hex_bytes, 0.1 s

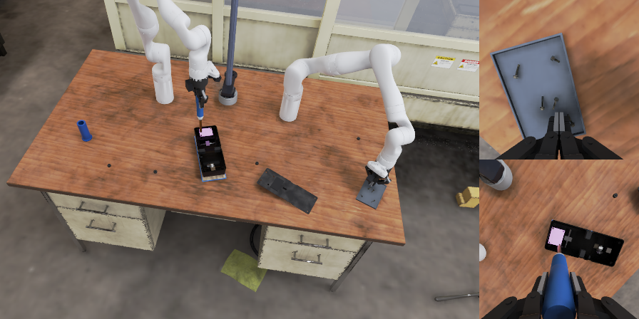R -109 1108 1178, 0 100 0, 46 0 -89, 30. L 679 1356 960, 0 100 0, -68 0 73, 0. Camera 2151, 4 79 62, 100 -5 0

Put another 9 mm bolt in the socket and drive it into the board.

800800800800800800C477FF8007F3800800800D60
